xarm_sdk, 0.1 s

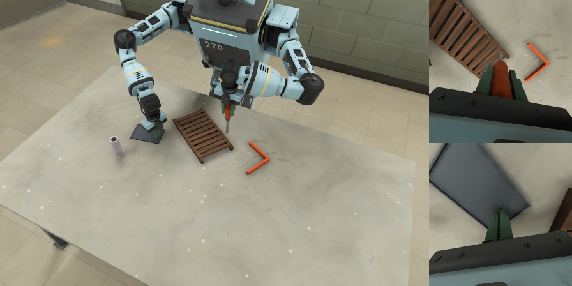R 535 -154 15, 0 0 -100, -95 31 0, 2. L 426 168 213, 0 0 -100, 1 100 0, 29. Base. Camera 1301 524 1118, -58 -28 -76, -43 90 0
right.set_servo_cartesian([534.9, -154.4, 15.0, -179.9, -0.2, -108.0])
right.set_gripper_position(13)
left.set_servo_cartesian([425.8, 167.9, 212.9, -179.8, 0.0, 179.7])
left.set_gripper_position(228)
base.move(0.0, 0.0, 0.0)

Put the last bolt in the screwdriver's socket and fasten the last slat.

right.set_servo_cartesian([534.4, -155.7, 14.0, -179.8, -0.2, -108.1])
right.set_gripper_position(1)
left.set_servo_cartesian([425.8, 167.7, 213.6, -179.8, 0.0, 179.7])
left.set_gripper_position(1)
